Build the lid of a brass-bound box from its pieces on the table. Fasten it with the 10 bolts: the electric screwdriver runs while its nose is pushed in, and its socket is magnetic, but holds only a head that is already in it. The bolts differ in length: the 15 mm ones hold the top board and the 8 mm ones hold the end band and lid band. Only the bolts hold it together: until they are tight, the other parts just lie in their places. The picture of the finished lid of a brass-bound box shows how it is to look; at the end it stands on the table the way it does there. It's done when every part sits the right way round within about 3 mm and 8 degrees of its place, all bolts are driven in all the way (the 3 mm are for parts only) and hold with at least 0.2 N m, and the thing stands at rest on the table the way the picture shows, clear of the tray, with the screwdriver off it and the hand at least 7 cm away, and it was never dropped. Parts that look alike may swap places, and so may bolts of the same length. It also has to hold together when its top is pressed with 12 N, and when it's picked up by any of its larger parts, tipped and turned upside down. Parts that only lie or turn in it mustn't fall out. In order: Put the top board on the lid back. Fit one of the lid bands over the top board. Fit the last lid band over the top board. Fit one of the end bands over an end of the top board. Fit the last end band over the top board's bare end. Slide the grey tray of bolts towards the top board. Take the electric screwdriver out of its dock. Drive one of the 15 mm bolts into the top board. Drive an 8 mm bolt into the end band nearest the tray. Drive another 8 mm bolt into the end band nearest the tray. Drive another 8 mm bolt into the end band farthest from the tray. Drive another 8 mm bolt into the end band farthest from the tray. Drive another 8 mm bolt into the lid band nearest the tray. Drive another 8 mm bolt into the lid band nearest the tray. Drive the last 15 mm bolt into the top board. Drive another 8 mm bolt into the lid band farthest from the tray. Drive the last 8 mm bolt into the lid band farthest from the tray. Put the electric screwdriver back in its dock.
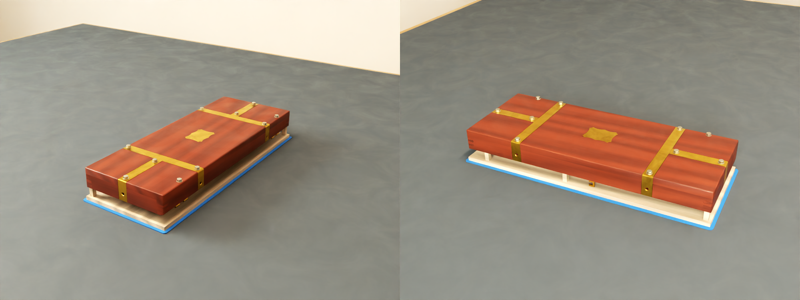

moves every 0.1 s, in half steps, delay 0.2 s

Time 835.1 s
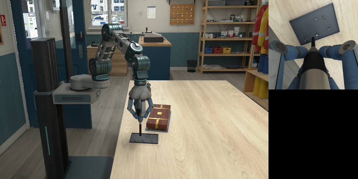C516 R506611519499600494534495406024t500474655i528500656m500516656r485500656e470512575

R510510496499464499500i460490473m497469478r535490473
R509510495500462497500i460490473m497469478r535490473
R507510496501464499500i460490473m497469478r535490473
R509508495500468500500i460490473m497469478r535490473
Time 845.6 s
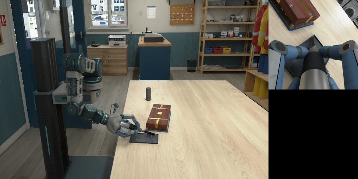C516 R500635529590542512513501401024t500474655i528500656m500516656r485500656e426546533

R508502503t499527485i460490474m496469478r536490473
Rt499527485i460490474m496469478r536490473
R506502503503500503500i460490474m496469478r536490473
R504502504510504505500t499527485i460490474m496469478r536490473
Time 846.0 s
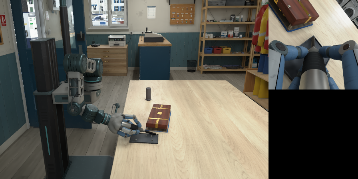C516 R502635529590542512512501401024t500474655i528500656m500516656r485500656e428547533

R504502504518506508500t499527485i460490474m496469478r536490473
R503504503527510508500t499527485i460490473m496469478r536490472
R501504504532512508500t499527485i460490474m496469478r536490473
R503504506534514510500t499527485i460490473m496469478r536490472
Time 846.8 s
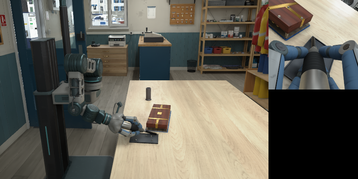C516 R502635530589543513497535406024t500474655i528500656m500516656r485500656e428546532

R503504506534514510500t499526486i460490474m496469478r536490473
R501504504534514510500t499527485i460490473m496469478r536490472
R503502506535514511500t499527485i460490473m496469478r536490472
R503502506535514511500t499527486i460490474m496469478r536490473
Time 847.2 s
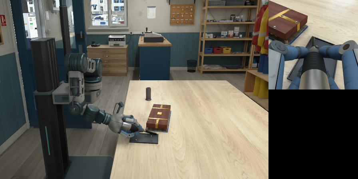C516 R502635530589544514485556419024t500474655i528500656m500516656r485500656e428546532

R503502506534514510500t499526486i460490474m496469478r536490473
R503502506534512510500t499526486i460490474m496469478r536490473
R505502506535512511500t499527486i460490474m496469478r536490473
R505502506535514511500t499527485i460490473m496469478r536490472
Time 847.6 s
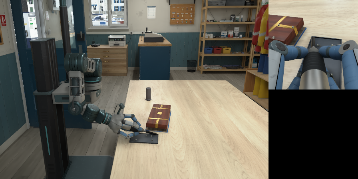C516 R502635530588544515474573437024t500474655i528500656m500516656r485500656e429545532

R503502506529512508500t499526486i460490474m496469478r536490473
R501502504517506506500t499526486i460490474m496469478r536490473
R503502503501498504500i460490474m496469478r536490473
R504502502484490501500i460490474m496469478r536490473
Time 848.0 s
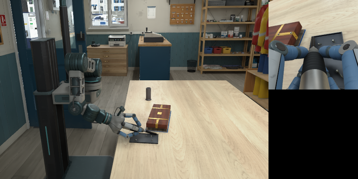C516 R502635531588544516466584457024t500474655i528500656m500516656r485500656e429545532

R504502502472486499500i460490473m496469478r536490472
R504500502468484497500t499527485i460490473m496469478r536490472
R503500500466484496500i460490473m496469478r536490472
R503500500466482496500i460490473m496469478r536490472
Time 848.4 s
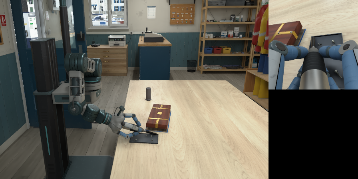C516 R502635530588545516470578445024t500474655i528500656m500516656r485500656e429545532

R503500500466482496500t499526486i460490474m496469478r536490473
R503500500466482496500t499527486i460490474m496469478r536490473
R504500502466484496500t499527485i460490473m496469478r536490472
R504500502465484494500t499527485i460490473m496469478r536490472
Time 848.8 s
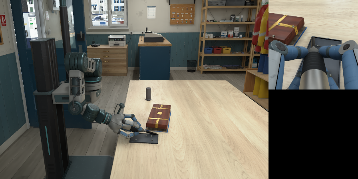C516 R502635530588545515481563425024t500474655i528500656m500516656r485500656e429545532

R504500502465484494500t499526486i460490473m496469478r536490472
R504500499466482496500t499526486i460490474m496469478r536490473
R504500499466482496500t499526486i460490474m496469478r536490473
R504500502465484494500i460490473m496469478r536490472
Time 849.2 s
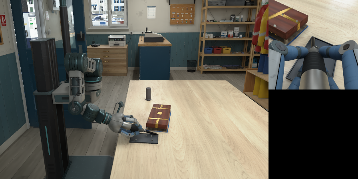C516 R502635529589544513492543410024t500474655i528500656m500516656r485500656e429545533

R504500502465484494500t499527485i460490473m496469478r536490472
R506500500466484496500i460490473m496469478r536490472
R504500499469484496500t499526486i460490474m496469478r536490473
R504500499472486496500t499526486i460490473m496469478r536490472
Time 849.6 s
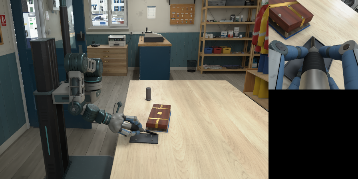C516 R502635529589543512504519402023t500474655i528500656m500516656r485500656e428546533

R504500502479490498500t499527486i460490474m496469478r536490473
R504500502i460490473m496469478r536490472
Rt499526486i460490474m496469478r536490473
Rt499526486i460490473m496469478r536490472
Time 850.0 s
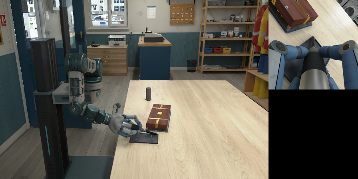C516 R503635529590542512513502401023t500474655i528500656m500516656r485500656e428546533

Rt499526486i460490474m496469478r536490473
Ri460490473m496469478r536490472
Ri460490473m496469478r536490472
Ri460490473m496469478r536490472
Ri460490473m496469478r536490472
R501498501i460490473m496469478r536490472
R497496500i460490473m496469478r536490472
R489494500i460490473m496469478r536490472
R479492498i460490473m496469478r536490472
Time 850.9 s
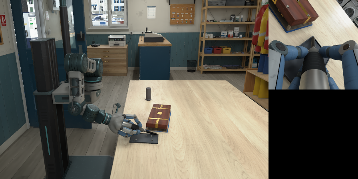C516 R502634529590542512513501401024t500474655i528500656m500516656r485500656e428546533

R472492496t499526486i460490474m496469478r536490472
R469492493t499526486i460490474m496469478r536490472
R473492495t499526486i460490474m496469478r536490472
Rt499526486i460490474m496469478r536490472
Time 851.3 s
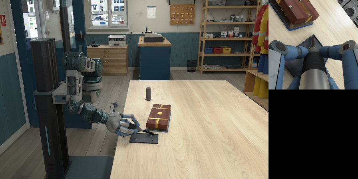C516 R497633528590543512513501401024t500474655i528500656m500516656r485500656e424544533

Rt499526486i460490474m496469478r536490472
Rt499526486i460490474m496469478r536490472
Rt499526486i460490474m496469478r536490472
Rt499526486i460490474m496469478r536490472
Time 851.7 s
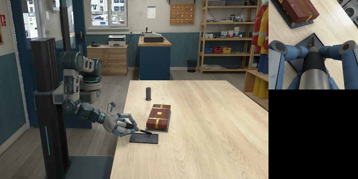C516 R496633528590543512513501401024t500474655i528500656m500516656r485500656e422544533

Rt499526486i460490474m496469478r536490472
Rt499526486i460490474m496469478r536490472
Rt499526486i460490474m496469478r536490472
Rt499526486i460490474m496469478r536490472
Rt499526486i460490474m496469478r536490472
Rt499526486i460490474m496469478r536490472
Rt499526486i460490474m496469478r536490472
Rt499526486i460490474m496469478r536490472
Rt499526486i460490474m496469478r536490472
Rt499526486i460490474m496469478r536490472
Rt499526486i460490474m496469478r536490472
Rt499526486i460490474m496469478r536490472
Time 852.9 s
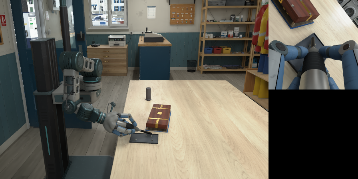C516 R496633528590543512513501401024t500474655i528500656m500516656r485500656e423544533

Rt499526486i460490474m496469478r536490472
Rt499526486i460490474m496469478r536490472
Rt499526486i460490474m496469478r536490472
Rt499526486i461490474m496469478r536490472
Rt499526486i461490474m496469478r536490472
Rt499526486i460490474m496469478r536490472
Rt499526486i460490474m496469478r536490472
Rt499526486i461490474m496469478r536490472
Rt499526486i461490474m496469478r536490472
Rt499526486i461490474m496469478r536490472
Rt499526486i461490474m496469478r536490472
Rt499526486i461490474m496469478r536490472
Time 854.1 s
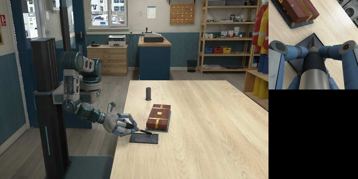C516 R496633528590543512513501401024t500474655i528500656m500516656r485500656e423544533

Rt499526486i461490474m496469478r536490472
Rt499526486i461490474m496469478r536490472
Rt499526486i461490474m496469478r536490472
Rt499526486i461490474m496469478r536490472
Rt499526486i461490474m496469478r536490472
Rt499526486i461490474m496469478r536490472
Rt499526486i461490474m496469478r536490472
Rt499526486i461490474m496469478r536490472
Rt499526486i461490474m496469478r536490472
Rt499526486i461490474m496469478r536490472
Rt499526486i461490474m496469478r537490472
Rt499526486i461490474m495469478r537490472
Rt499526486i461490474m495469478r537490472
Rt499526486i461490474m495469478r536490472
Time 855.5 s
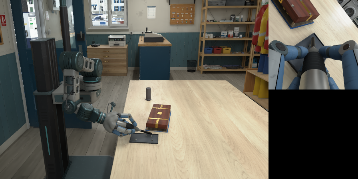C516 R496633528590543512513501401024t500474655i528500656m500516656r485500656e423544533

Rt499526486i461490474m495469478r536490472
Rt499526486i461490474m495469478r537490472
Rt499526486i461490474m495469478r537490472
R503478500497500508500t499526486i461490474m495469478r537490472
R508450500495500521500t499526486i461490474m495469478r536490472
R515422505493500534500t499526486i461490474m495469478r536490472
R524408508493500542500t499526486i461490474m495469478r537490472
R532410520491498546500t499526486i461490474m495469478r537490472
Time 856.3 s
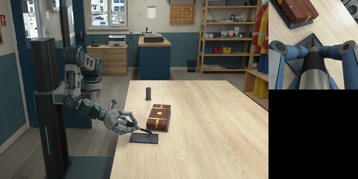C516 R497626528585552511513500401024t500474655i528500656m500516656r485500656e429528542

R536422535491500549500t499526486i461490474m495469478r536490472
R539436557493502551500t499526486i461490474m495469478r536490472
R543450575492502554500t499526486i461490474m495469478r536490472
R551462584491502555500t499526486i461490474m495469478r537490472
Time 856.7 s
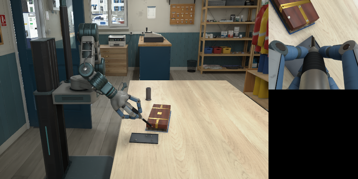C516 R502610533563578507513499401024t500474655i528500656m500516656r485500656e446506573

R556468584489504556500t499526486i461490474m495469478r536490472
R556472584490504553500t499526486i461490474m495469478r536490472
R555476583491504552500t499526486i461490474m495469478r536490473
R547484571491504544500t499526486i461490474m495469478r536490473
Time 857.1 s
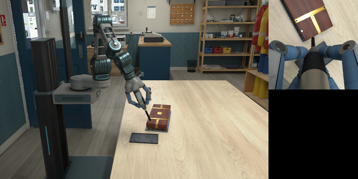C516 R512604550528596501512497401024t500474655i528500656m500516656r485500656e459501599

R538492555493502534500t499526486i461490474m495469478r536490473
R523494533496502520500t499527486i461490474m495469478r536490472
R509496513t499527486i461490474m495469478r536490472
R501498501499500501500t499526486i461490474m495469478r536490472
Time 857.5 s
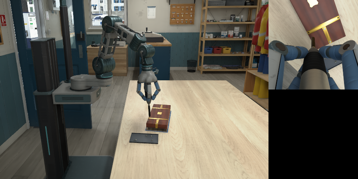C516 R520602564500600495511495401024t500474655i528500656m500516656r485500656e470503606

Rt499526486i461490474m495469478r536490472
Rt499526486i461490474m495469478r536490472
Rt499527486i461490474m495469478r536490472
Rt499527486i461490474m495469478r536490472
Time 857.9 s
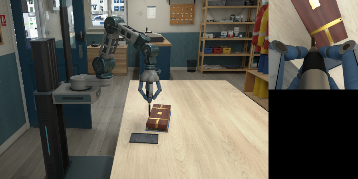C516 R520602564498600495511495401024t500474655i528500656m500516656r485500656e470503607

Rt499526486i461490474m495469478r536490472
Rt499526486i461490474m495469478r536490472
Rt499526486i461490474m495469478r536490472
Rt499527486i461490474m495469478r536490472
Rt499527486i461490474m495469478r536490472
Rt499526486i461490474m495469478r536490472
Rt499526486i461490474m495469478r536490472
Rt499526486i461490474m495469478r536490472
Rt499527486i461490474m495469478r536490472
Rt499527486i461490474m495469478r536490472
Rt499526486i461490474m495469478r536490472
Rt499526486i461490474m495469478r536490472
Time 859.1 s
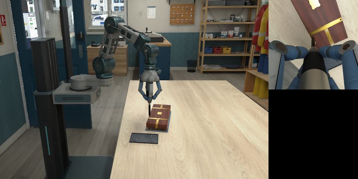C516 R520602564498600495511495401024t500474655i528500656m500516656r485500656e470503607

Rt499526486i461490474m495469478r536490472
Rt499527486i461490474m495469478r536490472
Rt499527486i461490474m495469478r536490472
Rt499526486i461490474m495469478r536490472
Rt499526486i461490474m495469478r536490472
Rt499526486i461490474m495469478r536490472
Rt499527486i461490474m495469478r536490472
Rt499527486i461490474m495469478r536490472
R500498503t499526486i461490474m495469478r536490472
R497502511t499526486i461490474m495469478r536490472
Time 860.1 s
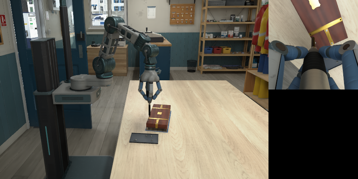C516 R520602564498600495511495401024t500474655i528500656m500516656r485500656e470503607

R497504517t499526486i461490474m495469478r536490472
R498506513t499527486i461490474m495469478r536490472
R500506506t499527486i461490474m495469478r536490472
R499506501t499526486i461490474m495469478r536490472
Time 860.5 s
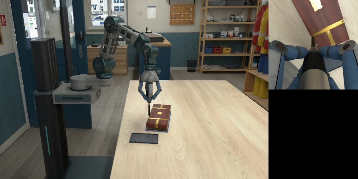C516 R520603567498600494511495401024t500474655i528500656m500516656r485500656e470503608

R499504501t499526486i461490474m495469478r536490472
R500504500t499526486i461490474m495469478r536490472
R500504500t499527486i461490474m495469478r536490472
R500504500t499527486i461490474m495469478r536490472
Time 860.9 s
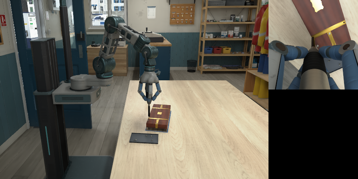C516 R519605567498600495511495401024t500474655i528500656m500516656r485500656e471503608

R499504501t499526486i461490474m495469478r536490472
Rt499526486i461490474m495469478r536490472
Rt499526486i461490474m495469478r536490472
Ri461490474m495469478r536490472
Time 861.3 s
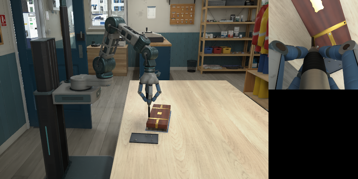C516 R519606567498600495511495401024t500474655i528500656m500516656r485500656e471503607

Ri461490474m495469478r536490472
Ri461490474m495469478r536490472
Ri461490474m495469478r536490472
Ri461490474m495469478r536490472
Ri461490474m495469478r536490472
R500500500i461490474m495469478r536490472
R500502500i461490474m495469478r536490472
R499504501t499527485i461490474m495469478r536490472
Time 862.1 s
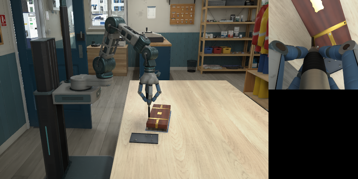C516 R519606567498600495511495401024t500474655i528500656m500516656r485500656e471504607

R499504501t499527485i461490474m495469478r536490472
R499504501t499526486i461490474m495469478r536490472
R497506500t499526486i461490474m495469478r536490472
Rt499526486i461490474m495469478r536490472
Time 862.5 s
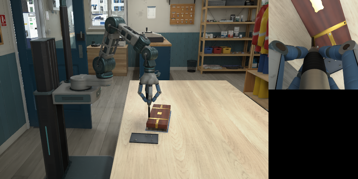C516 R519606567498600494511495401024t500474655i528500656m500516656r485500656e471503607

R499504499t499526486i461490474m495469478r536490472
R500506497t499526486i461490474m495469478r536490472
Rt499526486i461490474m495469478r537490472
R500504500500500500500t499526486i461490474m495469478r536490472
